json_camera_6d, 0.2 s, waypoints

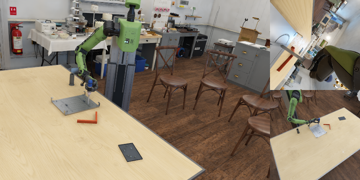R -334 -8 1758, -12 43 -89, 98 22 -2, 26, tips 17 28 123, 24 69 125, 7 69 125, -10 43 56. Base. Camera 1657, 15 -90 -40
{"arm": {"position": [-0.334, -0.008, 1.758], "rotation": [-0.184, 0.876, 0.447, 0.976, 0.216, -0.022], "gripper": 0.026, "thumb": [0.017, 0.028, 0.123], "index": [0.024, 0.069, 0.125], "middle": [0.007, 0.069, 0.125], "ring": [-0.010, 0.043, 0.056]}, "base": [0.000, 0.000, 0.000]}

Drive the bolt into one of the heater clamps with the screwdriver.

{"arm": {"position": [-0.334, -0.010, 1.762], "rotation": [-0.179, 0.888, 0.424, 0.978, 0.206, -0.018], "gripper": 0.011, "thumb": [0.021, 0.064, 0.108], "index": [0.021, 0.047, 0.118], "middle": [0.006, 0.051, 0.119], "ring": [-0.010, 0.042, 0.056]}, "base": [0.000, 0.000, -0.001]}
